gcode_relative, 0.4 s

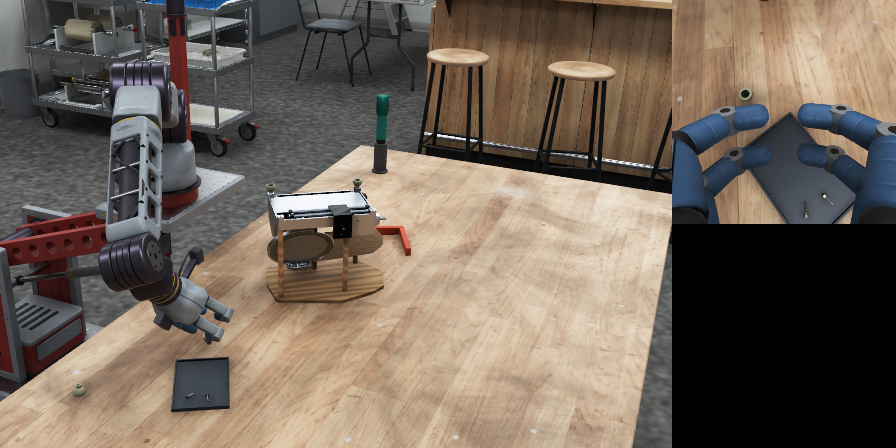R 701 -455 94, 8 65 -75, 99 -11 1, 21, tips 18 -19 131, 18 18 130, -18 18 130, -18 -18 130. Base. Camera 1390 -1491 825, -36 84 -40, 91 41 2

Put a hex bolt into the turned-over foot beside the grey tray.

G91 G1 X18.5 Y-34.7 Z-16.5 A-15.6 B0.9 C19.6 S21.3
